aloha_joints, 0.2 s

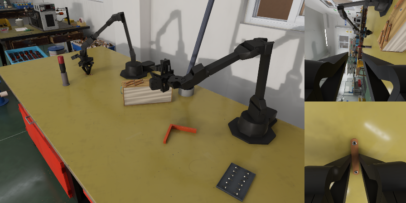R joints -39 12 118 1 50 18, 331 -687 12, 0 1 -100, 84 54 1, 12. L joints 37 7 113 110 57 -34, 349 52 266, 2 -100 -2, -2 2 -100, 26. Camera 1002 781 664, -58 -64 -50, -74 67 1
[0.645, 0.124, 1.964, 1.918, 0.996, -0.592, 0.39, -0.681, 0.206, 2.066, 0.012, 0.875, 0.310, 0.18]

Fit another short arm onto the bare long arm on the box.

[0.645, 0.124, 1.964, 1.918, 0.996, -0.592, 0.39, -0.678, 0.187, 2.066, 0.014, 0.901, 0.309, 0.13]
